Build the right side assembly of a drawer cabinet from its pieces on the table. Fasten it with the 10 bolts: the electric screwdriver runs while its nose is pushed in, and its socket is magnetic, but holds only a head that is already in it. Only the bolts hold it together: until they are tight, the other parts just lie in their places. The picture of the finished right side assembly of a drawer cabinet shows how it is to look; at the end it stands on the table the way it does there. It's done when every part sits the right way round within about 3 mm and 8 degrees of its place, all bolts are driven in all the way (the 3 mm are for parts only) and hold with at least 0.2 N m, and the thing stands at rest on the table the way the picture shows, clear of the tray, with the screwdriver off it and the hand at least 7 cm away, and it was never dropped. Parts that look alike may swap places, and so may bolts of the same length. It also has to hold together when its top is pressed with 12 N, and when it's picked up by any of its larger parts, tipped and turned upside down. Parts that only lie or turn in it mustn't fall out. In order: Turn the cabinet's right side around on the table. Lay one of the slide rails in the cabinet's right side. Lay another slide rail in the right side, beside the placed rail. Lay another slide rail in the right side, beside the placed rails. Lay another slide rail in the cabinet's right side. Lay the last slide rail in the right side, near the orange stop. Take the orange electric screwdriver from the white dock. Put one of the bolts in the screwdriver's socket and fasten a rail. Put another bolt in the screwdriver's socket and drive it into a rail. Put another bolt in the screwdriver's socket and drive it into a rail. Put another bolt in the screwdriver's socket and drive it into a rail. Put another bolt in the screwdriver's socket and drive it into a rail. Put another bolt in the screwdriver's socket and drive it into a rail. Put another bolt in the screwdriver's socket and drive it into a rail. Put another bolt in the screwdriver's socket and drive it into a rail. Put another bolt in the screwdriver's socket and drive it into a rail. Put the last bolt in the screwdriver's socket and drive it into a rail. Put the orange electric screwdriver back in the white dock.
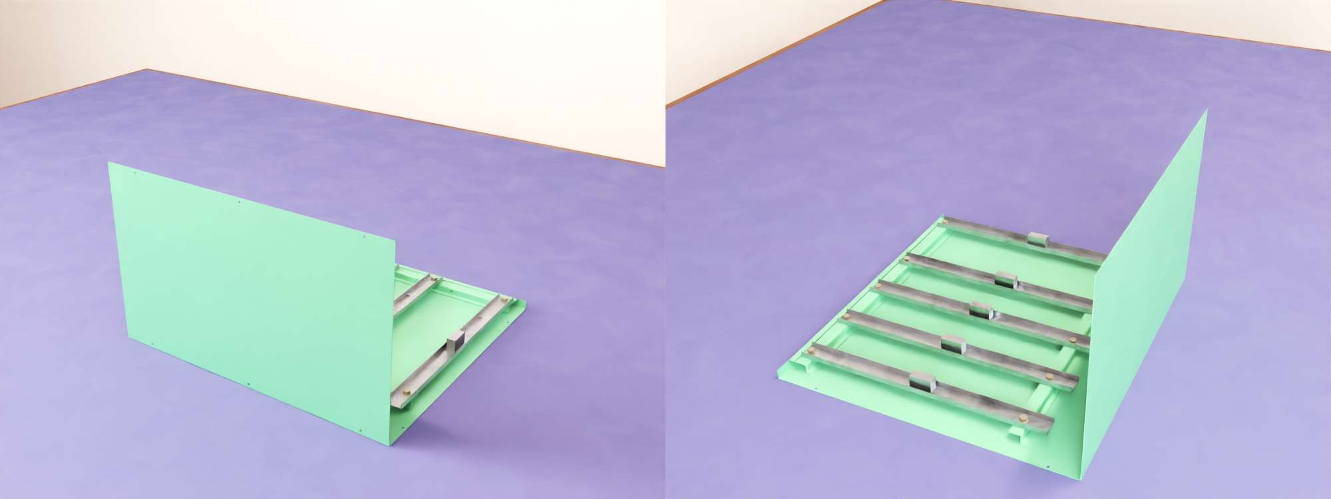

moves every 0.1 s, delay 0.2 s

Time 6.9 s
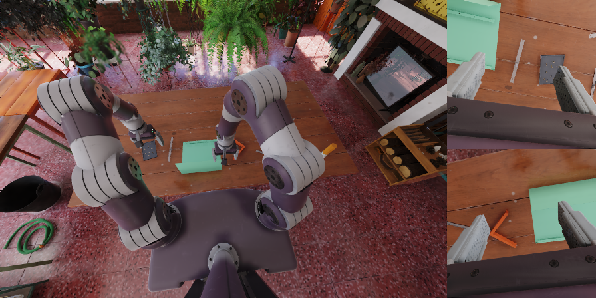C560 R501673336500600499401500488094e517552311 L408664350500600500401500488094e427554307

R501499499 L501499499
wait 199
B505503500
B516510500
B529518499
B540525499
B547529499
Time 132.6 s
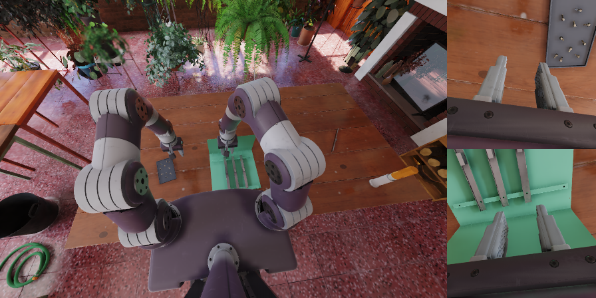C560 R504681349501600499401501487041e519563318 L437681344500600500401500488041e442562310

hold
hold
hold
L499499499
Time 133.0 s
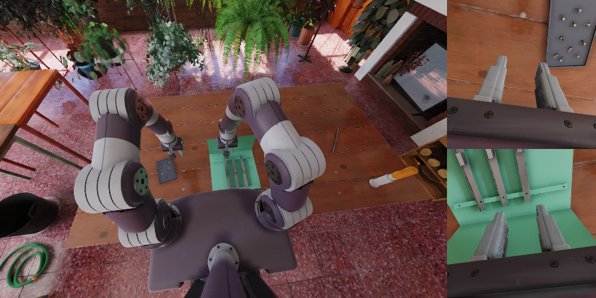C560 R504681349501600499401501487041e519563318 L437680344500600500401500488041e442562310

L488499495500498500500
L475499490500496500500
L463499487500494500500
L455498485500493500540
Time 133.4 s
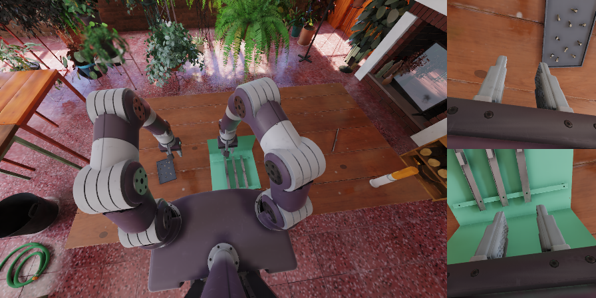C560 R503681349501600499401501487041e518563318 L432680342500600500401500485041e438562309

L451499483500493501540
L450500482500493501540
L451499482500493501513
L451498483500492501500
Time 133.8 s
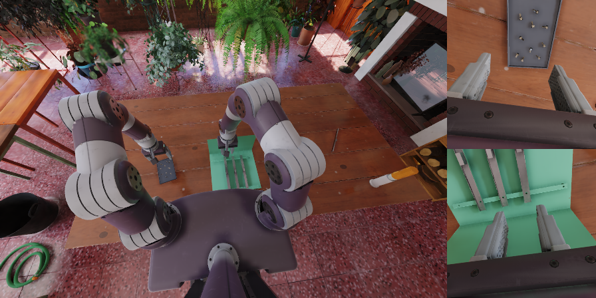C560 R504681349501600499401501487041e519563318 L412680336501600500403501475092e426562305

L451497483500492501500
L451497483499493501500
L450498482499493501500
L449498481500492501500
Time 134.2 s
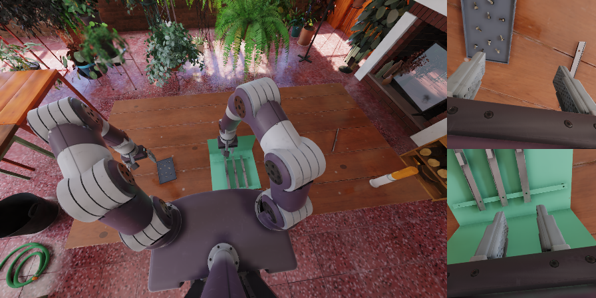C560 R504681349501600500401501487041e519563318 L391680329501600500407501465094e414563300

L454498483500493501500
L460498486500494501500
L470499489499496501500
L480499493499497502500
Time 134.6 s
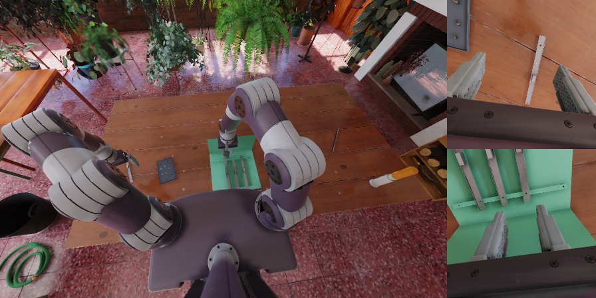C560 R504681349501600500401501487041e519563318 L372679322501600501411501455094e404566295

L490499496
L497498498
L500498499
hold
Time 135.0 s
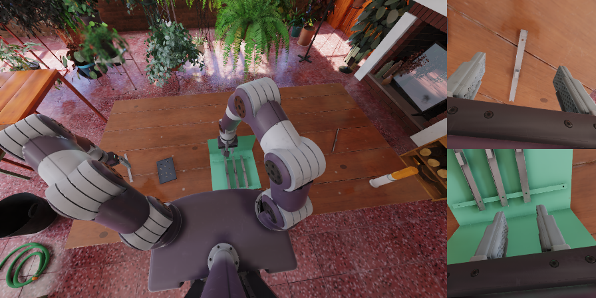C560 R504681349501600499401501487041e519563318 L366679320500600500412500453094e401568294

hold
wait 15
L501499499500500500460
L500500500500494500460
L500501502501485500462
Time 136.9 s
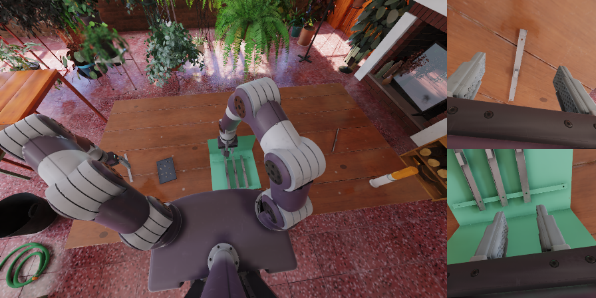C560 R504681349501600499401501487041e519563318 L366679320500600500412500453082e401568294

L499503504501475500500
L498506504500466500500
L498507505500460500500
L498506506500458500500
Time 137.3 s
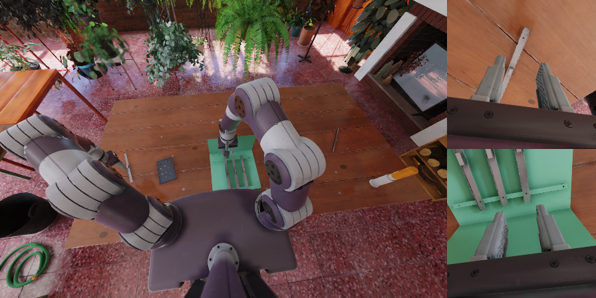C560 R504681349501600500401501487041e519563318 L365681322500600500433500426044e400570295

L498507506500458500500
L498507507501458501500
L498507506501457501500
L497507505501457500500
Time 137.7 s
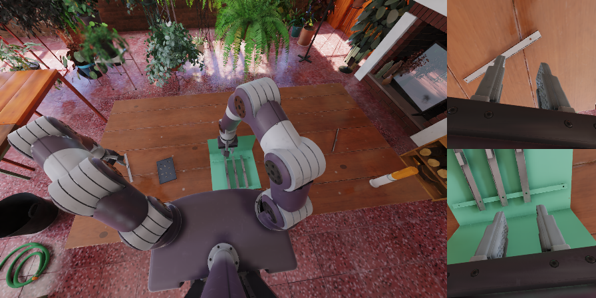C560 R504681349501600500401501487041e519563318 L364685325500600500489500401044e399574297

L497507505500457500500
L498507506500458500500
L498506506501458501500
L498507506501457501500
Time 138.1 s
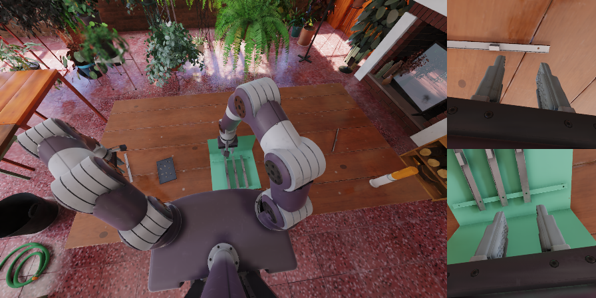C560 R504681349501600500401501487041e519563318 L362688327500600499550499413044e397578299

L498506506500457500500
L498506506500458500500
L497506506500458501500
L497507506501458501500
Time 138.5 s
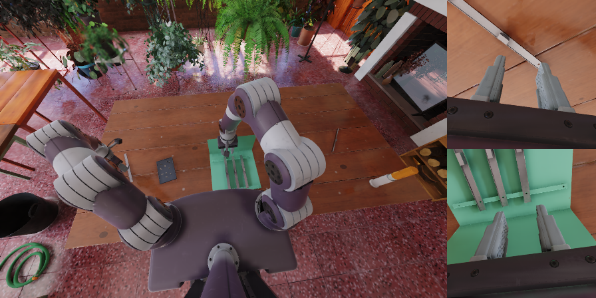C560 R504681349501600500401501487041e519563318 L361692330500600499592499460044e396582301

L498507505501458500500
L497506505500459500500
L498506505500464500500
L499504504500471501500
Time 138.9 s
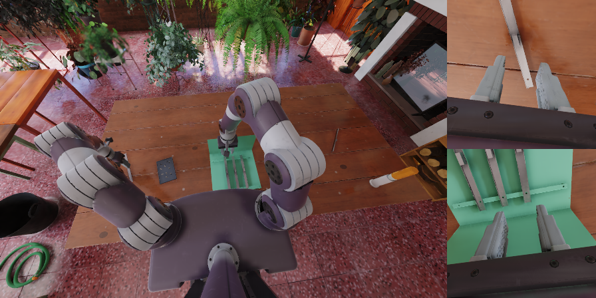C560 R504681349501600500401501487041e519563318 L359695333501600499598500521044e395586303

L499501502500482501500
hold
L501499499501498500500
hold
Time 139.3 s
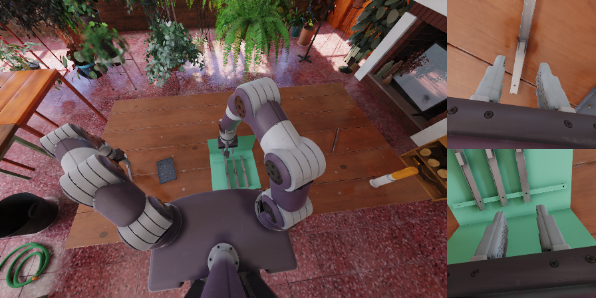C560 R504681349501600499401501487041e519563318 L359696334500600499588500548044e395588304

hold
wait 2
L501500498500501500486
L505508491
L508517485500500501500
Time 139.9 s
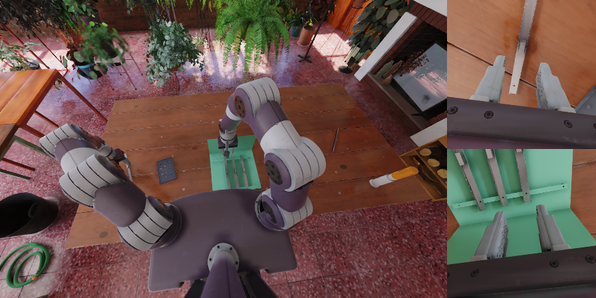C560 R504681349501600499401501487041e519563318 L359697334500600500588500548039e395588304

L506519487
L504518492
L502514496
L501510498
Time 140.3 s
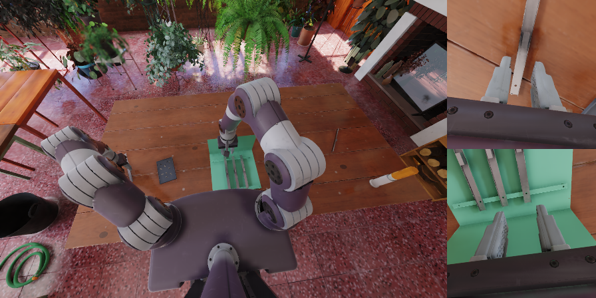C560 R504681349501600500401501487041e519563318 L361705329500600500588500548030e394591303

L500505499
hold
hold
hold
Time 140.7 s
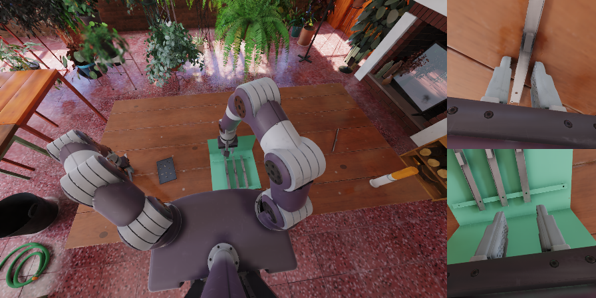C560 R504681349501600500401501487041e519563318 L361708329500600500588500548030e393594303

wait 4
L501499499500500500480
hold
hold
hold
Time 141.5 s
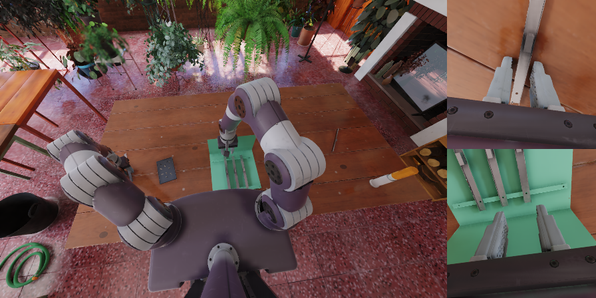C560 R504681349501600500401501487041e519563318 L361708329500600500588500548014e393594303

L501499500500500500496
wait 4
R503499499 L501498499
R517494501500502500500 L502490499500501500500
R534489504500505500500 L505480499500503500500
R546486505500507500500 L518477502500511500500
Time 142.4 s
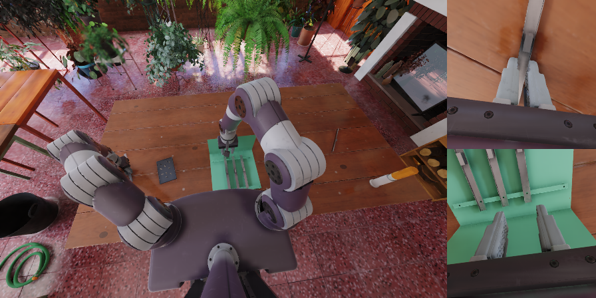C560 R509680350501600499401501490041e521562318 L362705329500600500588500547014e394593303

R551485505500508500500 L533481505500520500500
R552484506500508500500 L543487508500528500500
R552484507500508500500 L548492509500533500500
R554483507500508499500 L552495508500536499500
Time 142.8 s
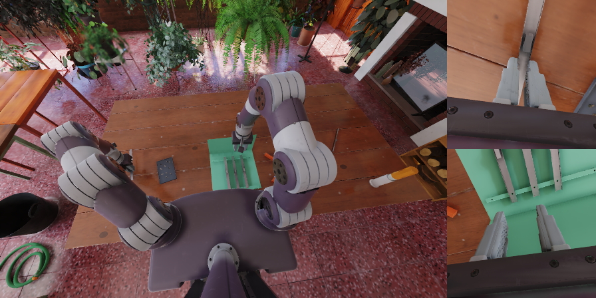C560 R526674352499600499400499500041e534557317 L372699331499600500597501522014e400583305

R555482506500508499500 L554496507500538499500
R550484504500507499500 L554497504500539499500
R541487503500505499500 L554498502500540499500
R525491502500503499500 L554497501500541499500
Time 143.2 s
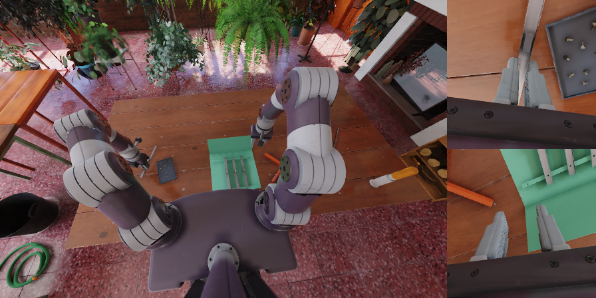C560 R550667355499600499401499512041e546553315 L397697335499600500592501461014e412577309

R510496500 L554495501500542499500
L551494503500542499500
R500499499500500499500 L548495506500542499500
L547496508500543499500
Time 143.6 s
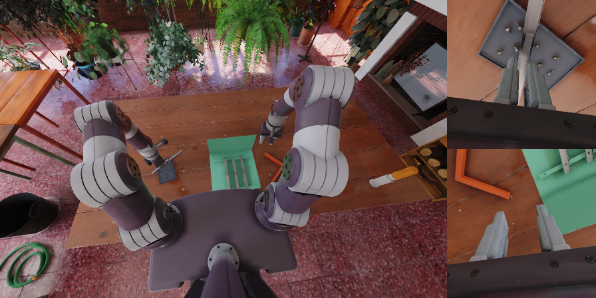C560 R554665356499600499401499513041e549552314 L416696336499600500559501420014e426573313

L548498508499543499500
L549498506499543499500
L549497504500543499500
L549496501500543498500
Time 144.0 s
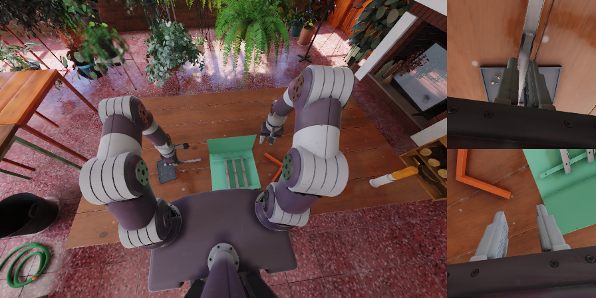C560 R554665356500600499401500513041e549552314 L436695339499600500501500400014e440572315

L549496499500543498500
L549496497500543499500
L549496496500543499500
L549496494499543499500
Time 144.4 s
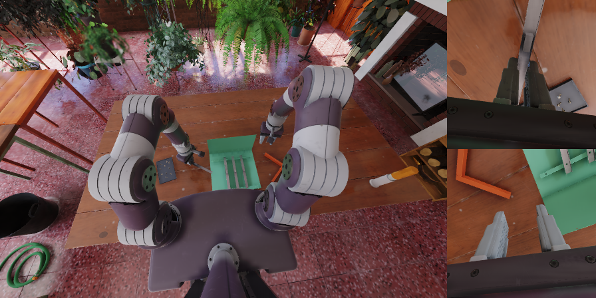C560 R554665356500600499401500513041e548552314 L457693339499600500441500419014e455571315

L548497493499542499500
L543499493500538499500
L537501494500532499500
L525504496500522499500
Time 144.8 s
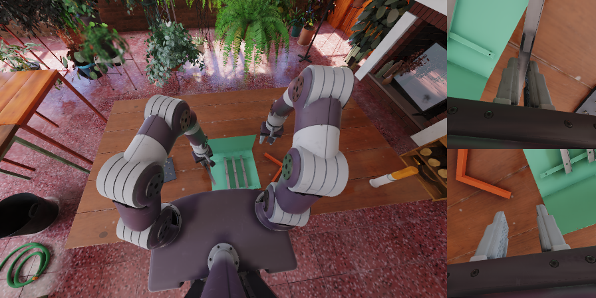C560 R554665356500600499401500513041e548552314 L476692337499600500406500466014e468570312

L514506497500512499500
L505505498500505499500
L501502499
hold
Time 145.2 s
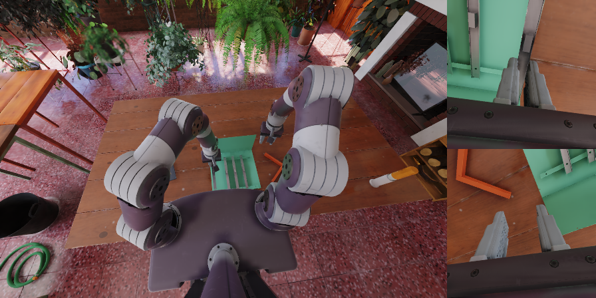C560 R554665356500600499401500513041e548552314 L484695336500600500401500488014e473573312

hold
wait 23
L499503499
L499513498
L499519497
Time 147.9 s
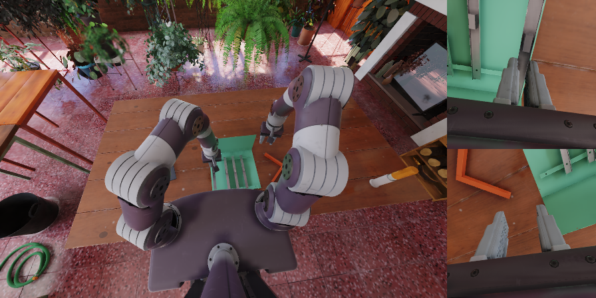C560 R554665356500600499401500513041e548552314 L484695336500600500401500488014e473573312

L500518498
L500514499
L500511499
L500508499
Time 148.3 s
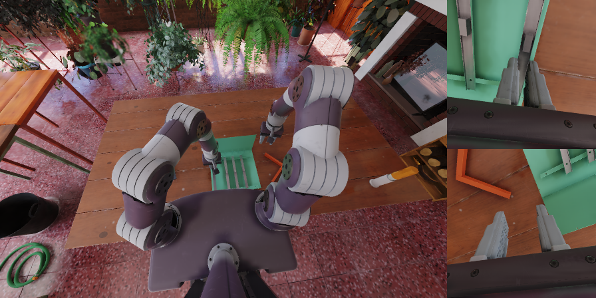C560 R554665356500600499401500513041e548552314 L484704336500600500401500488014e474580315

L500505499
L499502499
L499500499
hold
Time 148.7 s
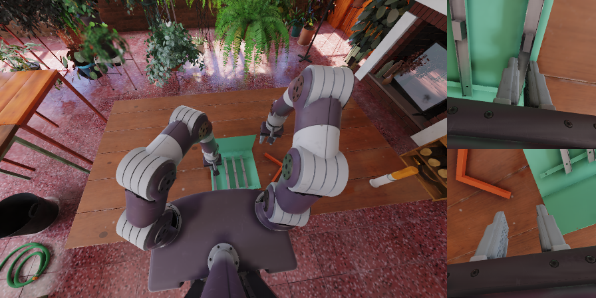C560 R554665356500600499401500513041e548552314 L484706336500600500401500488014e475582316

hold
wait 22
L500500499500500500515
L500500499500500500511
hold
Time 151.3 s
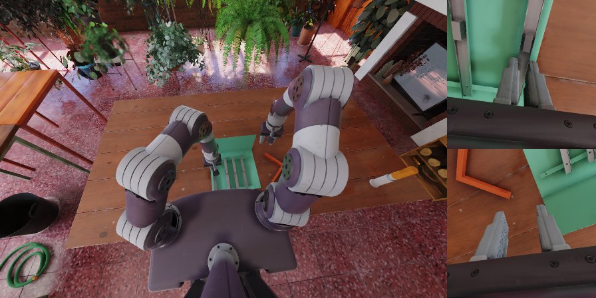C560 R554665356500600499401500513041e548552314 L484706336500600500401500488029e475582316

hold
L499498499
L499494499
L499488499
L500479500
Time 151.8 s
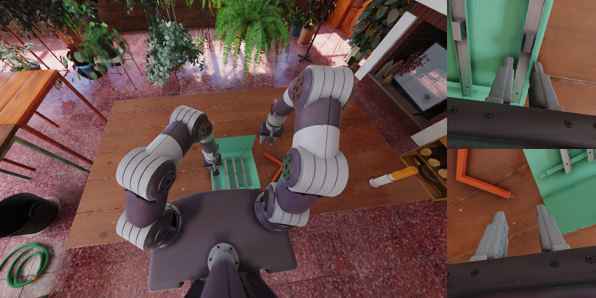C560 R554665356500600499401500513041e548552314 L484705335500600500401500488025e475581315

L500472499500500500516
L499465499
L499466499
L499480499
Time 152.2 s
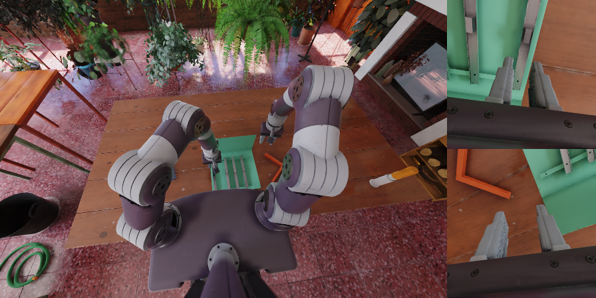C560 R554665356500600499401500513041e548552314 L484694336501600500401501488041e473572311

hold
L500499500
hold
hold
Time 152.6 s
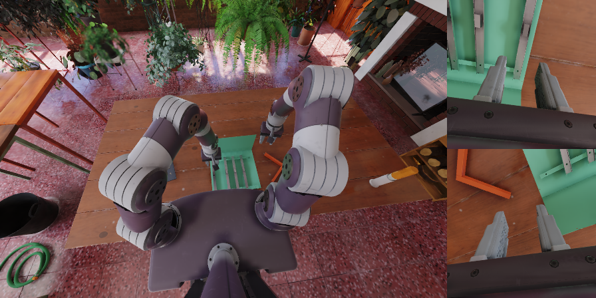C560 R554665356500600499401500513041e548552314 L484689336500600500401500488041e472568309

hold
hold
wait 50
B500495500
B501485500
